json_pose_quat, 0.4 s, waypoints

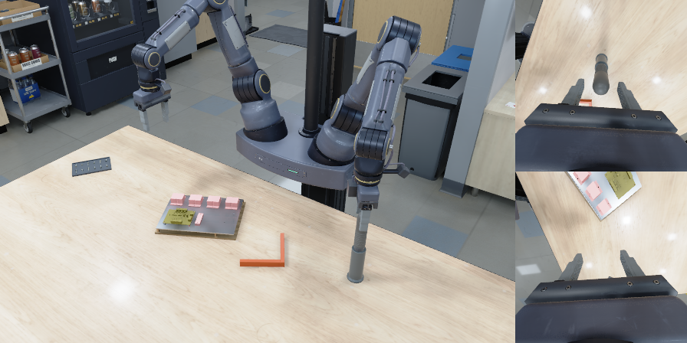R 420 -320 294, 0 0 -100, 100 -6 0, 70. L 388 413 218, -1 -1 -100, 83 55 -1, 62. Base. Camera 1331 799 1007, -66 -51 -54, -60 80 -2
{"right": {"position": [0.420, -0.320, 0.294], "rotation": [0.000, -0.728, -0.686, 0.002], "gripper": 0.070}, "left": {"position": [0.388, 0.413, 0.218], "rotation": [0.001, -0.473, -0.881, 0.005], "gripper": 0.062}, "base": [0.000, 0.000, 0.000]}

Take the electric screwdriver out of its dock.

{"right": {"rotation": [0.001, -0.728, -0.686, 0.002]}, "left": {"position": [0.387, 0.415, 0.165], "rotation": [0.000, -0.473, -0.881, 0.004]}}
